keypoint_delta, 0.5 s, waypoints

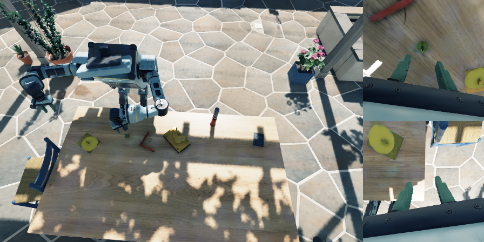R -918 1150 751, 0 99 -13, -99 -3 -17, 47. L -430 1286 673, 0 100 0, -87 0 -49, 52. Base. Camera 2187, 0 86 50, 100 0 0

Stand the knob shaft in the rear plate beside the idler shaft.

L505591504494500500506502498 B500500500
